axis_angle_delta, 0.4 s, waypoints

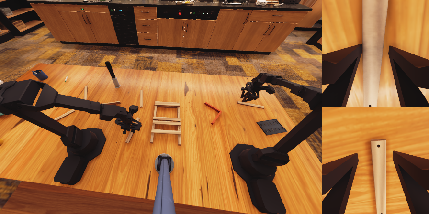R 486 -538 53, -1 -1 -100, 99 -16 0, 40. L 170 224 17, 0 0 -100, 18 98 0, 31. Camera -87 8 659, 58 6 -81, 11 -99 0

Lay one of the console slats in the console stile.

right position: 0.0 0.0 0.0
left position: 0.0 0.0 0.0; rotation: -0.27 -0.12 0.95 0.2; gripper: 2.0
